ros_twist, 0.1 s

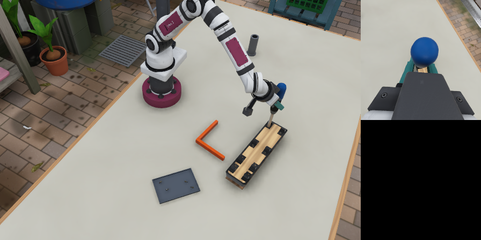R 476 23 934, 30 57 -76, 89 -46 1, 29. Camera 539 -804 1764, -31 55 -78, 87 49 1

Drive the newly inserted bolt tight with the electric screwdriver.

twist: {linear: {x: 0.000, y: 0.000, z: 0.000}, angular: {x: 0.00, y: 0.00, z: 0.00}}
gripper: {position: 0.000}
